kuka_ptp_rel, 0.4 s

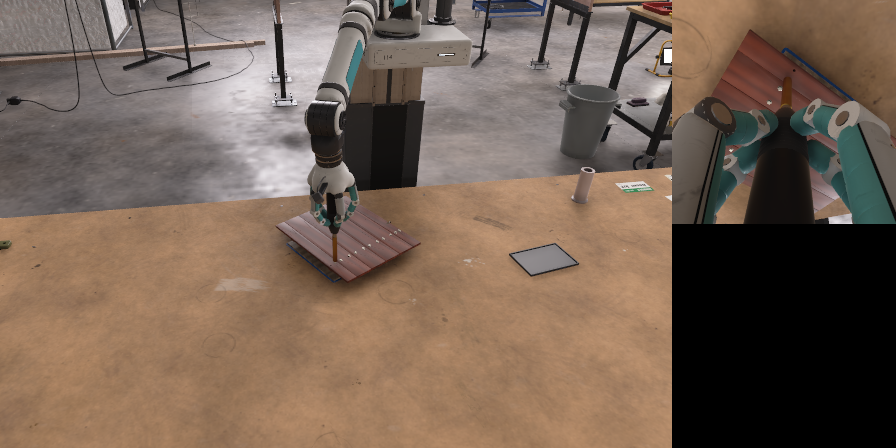R joints 25 73 47 3 64 140, 705 -290 177, -4 7 -100, -97 -23 2, 27, tips 0 -21 146, 20 -6 147, 12 18 146, -13 18 146, -20 -6 146. Torso joints 822. Base. Camera 1742 -428 864, -82 11 -56, 14 99 0

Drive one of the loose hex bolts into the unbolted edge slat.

PTP_REL {A1 0.02, A2 1.08, A3 -0.71, A4 -0.01, A5 -0.34, A6 -0.03}
GRIP(12.2)
SET_thumb({thumb_x 0.0, thumb_y -0.1, thumb_z -0.9})
